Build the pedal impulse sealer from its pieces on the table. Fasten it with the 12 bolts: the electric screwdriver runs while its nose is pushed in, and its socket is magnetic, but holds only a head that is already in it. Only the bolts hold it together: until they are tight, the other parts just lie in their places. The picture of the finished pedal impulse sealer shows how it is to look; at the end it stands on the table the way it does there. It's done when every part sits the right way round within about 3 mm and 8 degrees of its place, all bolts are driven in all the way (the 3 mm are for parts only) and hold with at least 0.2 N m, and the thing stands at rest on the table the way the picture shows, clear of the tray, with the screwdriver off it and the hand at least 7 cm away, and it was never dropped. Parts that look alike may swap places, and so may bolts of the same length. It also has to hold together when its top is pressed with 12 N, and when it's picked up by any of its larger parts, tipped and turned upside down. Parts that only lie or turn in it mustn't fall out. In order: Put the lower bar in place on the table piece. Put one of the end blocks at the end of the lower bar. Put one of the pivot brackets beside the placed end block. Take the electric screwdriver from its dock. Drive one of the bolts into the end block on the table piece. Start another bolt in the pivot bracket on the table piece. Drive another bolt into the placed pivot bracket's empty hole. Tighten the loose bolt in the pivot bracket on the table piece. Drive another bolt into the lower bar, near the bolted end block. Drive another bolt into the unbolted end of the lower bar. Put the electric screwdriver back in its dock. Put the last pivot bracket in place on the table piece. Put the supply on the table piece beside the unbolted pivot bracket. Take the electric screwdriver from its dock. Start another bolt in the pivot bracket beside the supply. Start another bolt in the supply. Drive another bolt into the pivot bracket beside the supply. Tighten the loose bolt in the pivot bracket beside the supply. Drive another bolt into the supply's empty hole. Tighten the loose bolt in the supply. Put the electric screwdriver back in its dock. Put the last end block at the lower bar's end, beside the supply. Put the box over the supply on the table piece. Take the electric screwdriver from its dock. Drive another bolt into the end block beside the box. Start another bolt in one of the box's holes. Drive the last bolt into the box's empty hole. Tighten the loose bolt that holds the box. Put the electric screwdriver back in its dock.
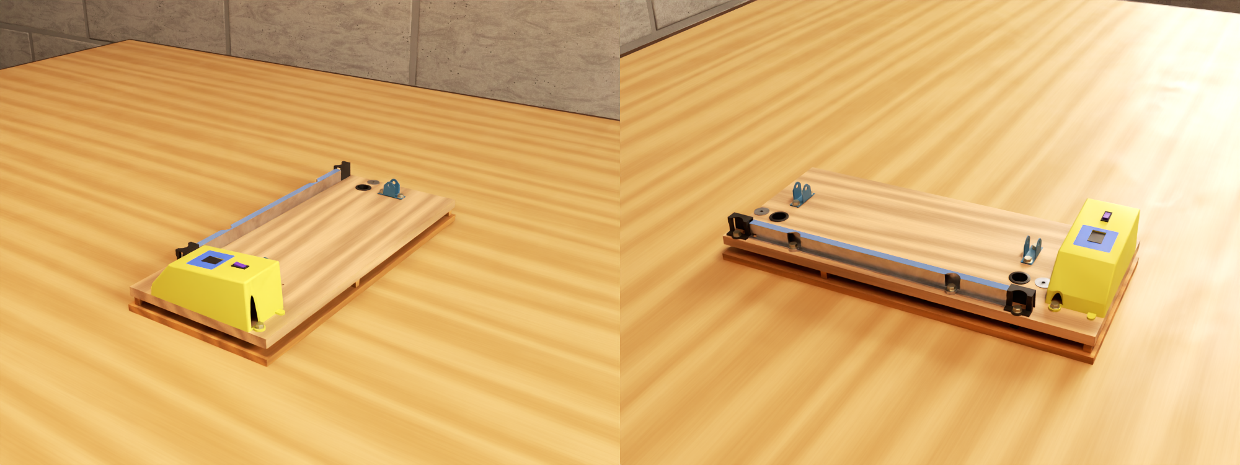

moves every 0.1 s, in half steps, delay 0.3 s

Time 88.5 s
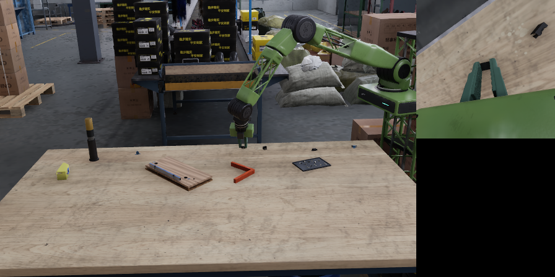C521 R540710743506596527596501472018e606560758

R499500497468506512500
R499500497469506510500
R499502497472506510500
R500500500477506509500
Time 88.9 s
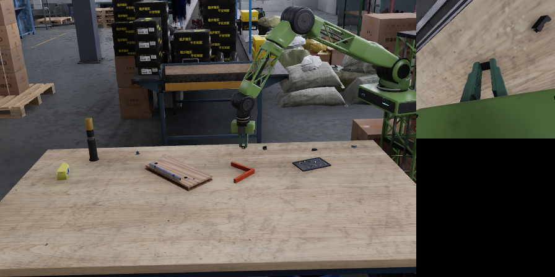C521 R540709742499600501594502467018e606553768

R499502497478504507500
R499502497480504508500
R498500499483504508500
R498500499483504508500
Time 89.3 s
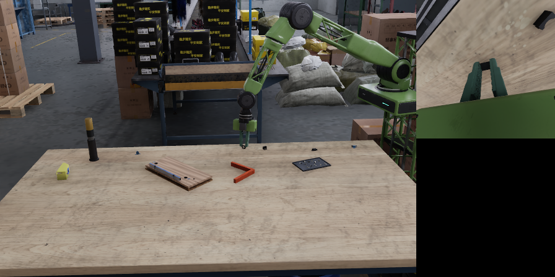C521 R540709741491598482592501462018e605550774

R498502499483504508500
R498502499483504508500
R499500497483504508500
R499500497483504508500
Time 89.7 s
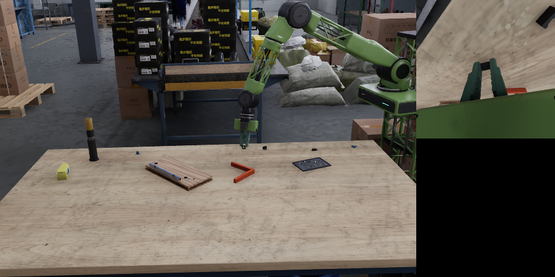C521 R540710740484593467591501459018e604550778

R499500497482504509500
R497502498479504510500
R498502499479504510500
R497500501484504509500
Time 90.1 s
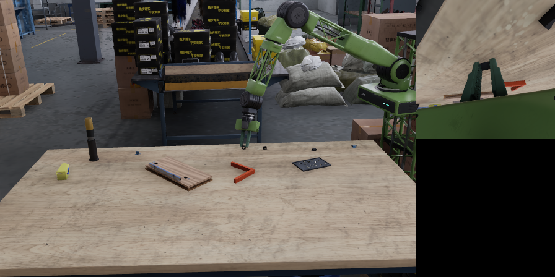C521 R540710740478587456590501456018e603551782

R498498499488502507500
hold
hold
hold
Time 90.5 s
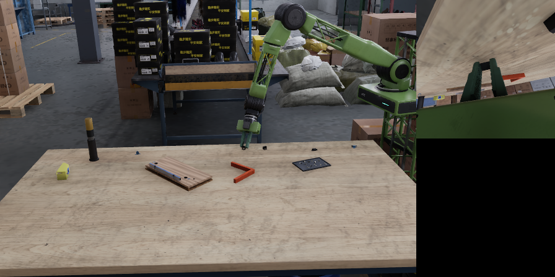C521 R539710740471580447588501453018e601553785

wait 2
R500502500
R500504500
R501506498
R501506498
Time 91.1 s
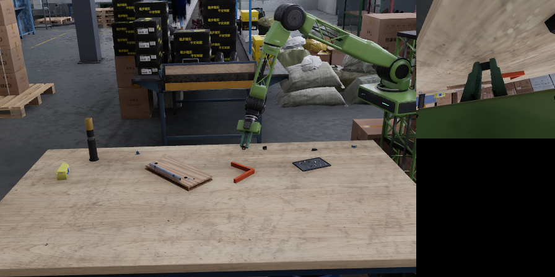C521 R539710739471579446588500453018e600553785

hold
R500504500
hold
R498504499
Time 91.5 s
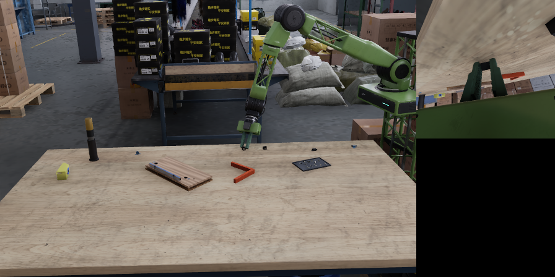C521 R539711739471579446588500453018e600554785

hold
R500500500
hold
hold
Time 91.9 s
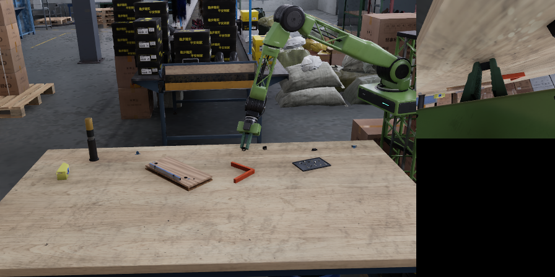C521 R539711739471579446588500453018e600554785

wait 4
R500500500500500500514
R500500500500500500506
hold
R500498500
R502492501
R502482501
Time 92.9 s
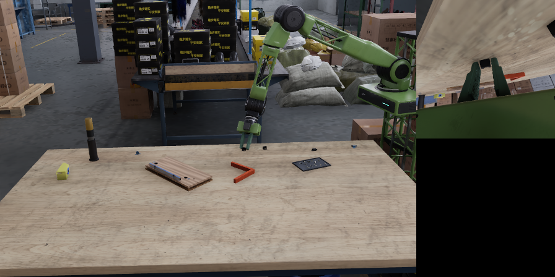C521 R539711739471579446588500453024e600554785

R499470502
R497468501499508497500
R499474502503518492503
R500484500503526488500
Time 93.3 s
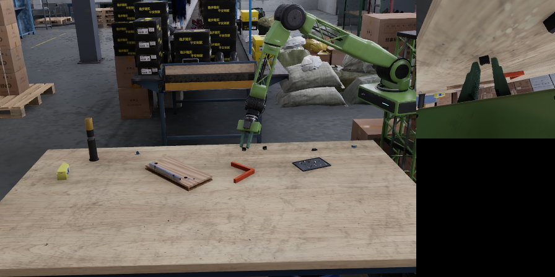C521 R539707739471579446588500453024e601551786

R500488500505530486494
R501492503506532485500
R501494503506532485500
R498494503506532485500
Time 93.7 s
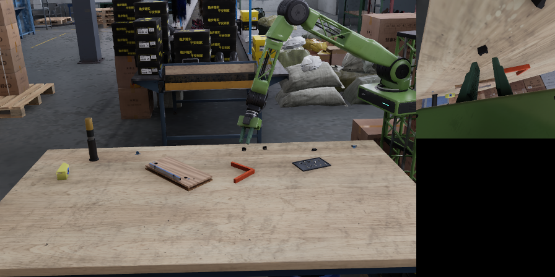C521 R539703740468583455576494436022e605546783

R499494502506532485500
R501492503505530486500
R502494501505528486500
R502494501503526488500
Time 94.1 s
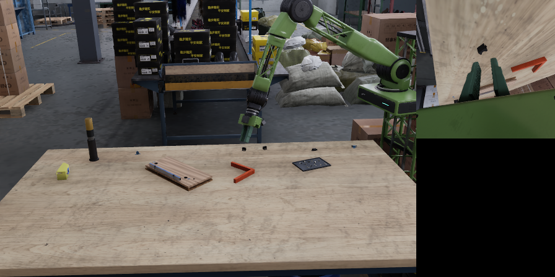C521 R539702741468588465560490421022e608542779

R500496500504522491500
R502498501503518492500
R500498500503516492500
R499498502503514492500
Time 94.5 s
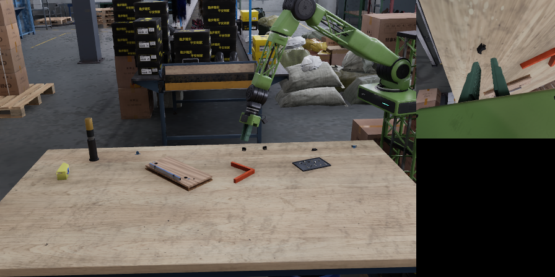C521 R539700741470592473542488410022e610540776

R499500502503514492500
R499504502502516494500
R500506500502516494500
R500504500503514492500
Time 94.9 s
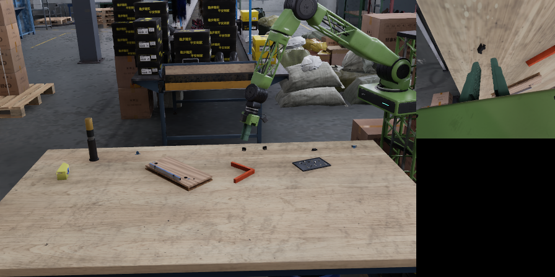C521 R538700742473594479530487405022e611540774

R500504500503514492500
R502506501503518492500
R502506501502520489500
R502506501502522489500
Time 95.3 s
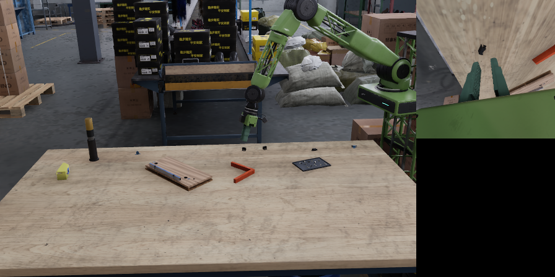C521 R538701742476596484518488402022e611541773

R502506501503526488500
R502508501505528486500
R501508503505530486500
R501508503505532486500
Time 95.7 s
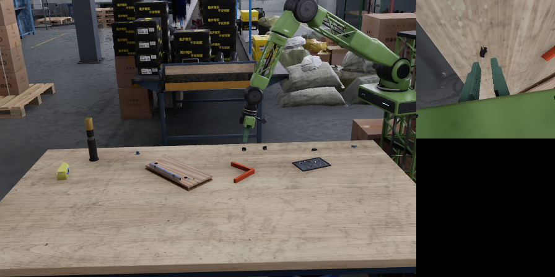C521 R539703742482598490499490401022e610543771

R502508501506532485500
R502510501506532485500
R502510501505530486500
R500508500503526488500
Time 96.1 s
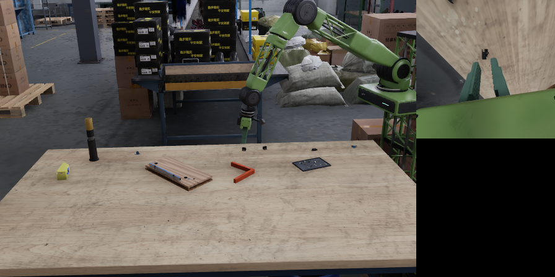C521 R539705743490599497477494403022e609547768

R501508498502522489500
R503512499503516492500
R502518501501508496500
R500518500499504497500
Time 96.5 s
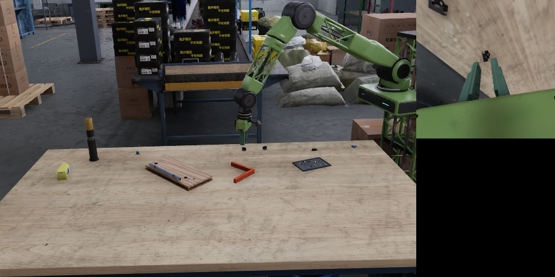C521 R539707743499600501457500409022e607551767

R500510500
hold
R500500500
hold
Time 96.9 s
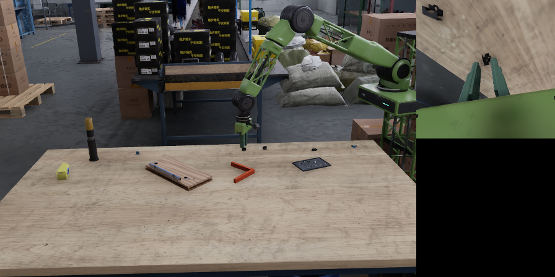C521 R539710743502600501453502412022e606554767

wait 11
R501504498
R501508498502498501500
R501512498
R500512500500500500500
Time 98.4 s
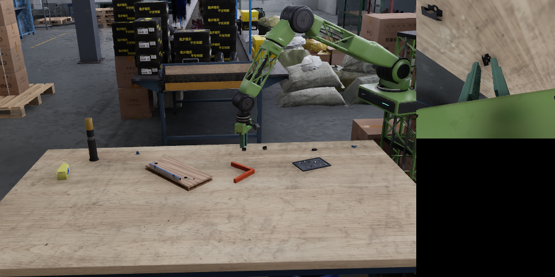C521 R539710743502600501454502411022e605554767

R499512502
R500510500
R501508498
R500506500
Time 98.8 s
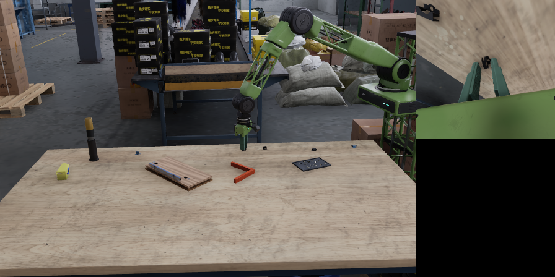C521 R539713743501600502454502411022e605556766

R500504500
R500502500
R500502500
R500502500
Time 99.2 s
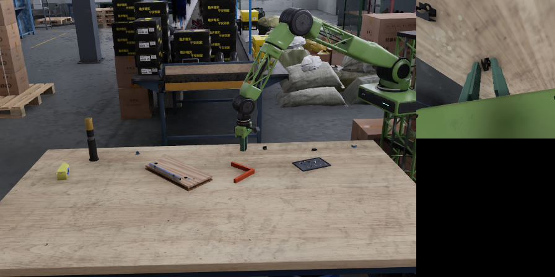C521 R540714743501600502454502411022e604557766

R500502500
R500504500
hold
R500504500
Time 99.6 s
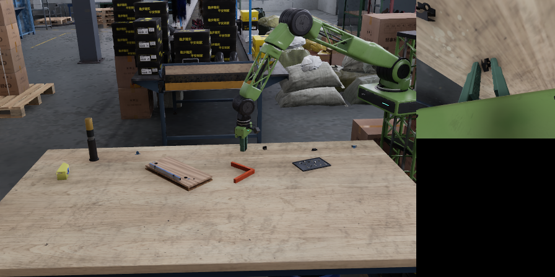C521 R540714743501600502454502411022e604557766

R500504500
hold
R500500500
hold
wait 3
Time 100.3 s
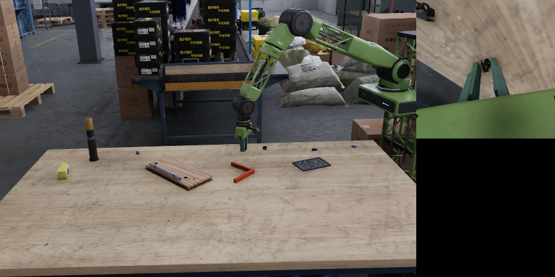C521 R540715743501600502454502411022e604557766

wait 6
R499500502
hold
R500498500500500500486
hold
R500500500
hold
hold
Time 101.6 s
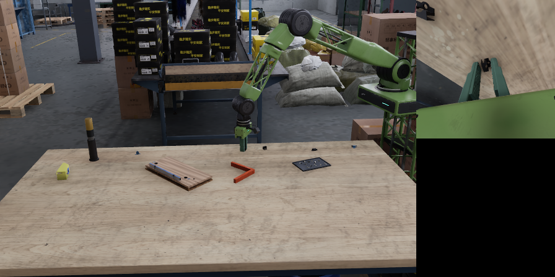C521 R539714743501600502454502411009e604557766

R500502500500500500497
hold
hold
hold
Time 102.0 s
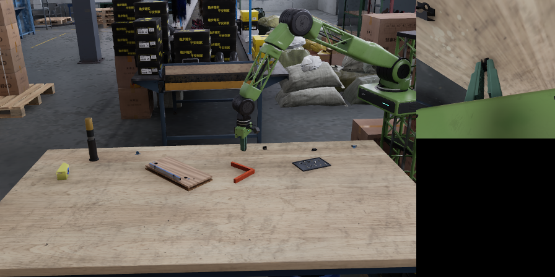C521 R539714743501600502454502411009e604557766

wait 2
R500498500
R500484500
R494470498500502500500
R477460494500510500500
R457460488500518500500
R445464482500524500500
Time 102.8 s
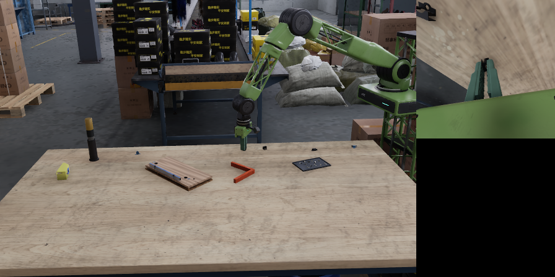C521 R539712743501600502454502411008e605555766

R437470479500530500500
R433478478500532500500
R433480478500530500500
R440480478500528500500
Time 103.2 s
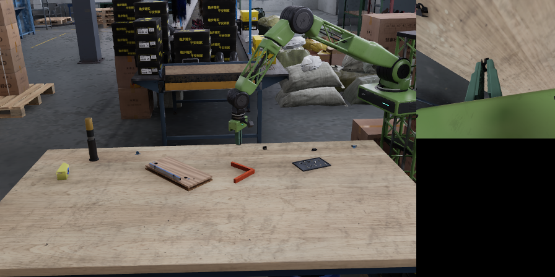C521 R528703740502600502438502421008e604557766

R449484480499526502500
R454486483499522502500
R461488486500516500500
R470492491500510500500
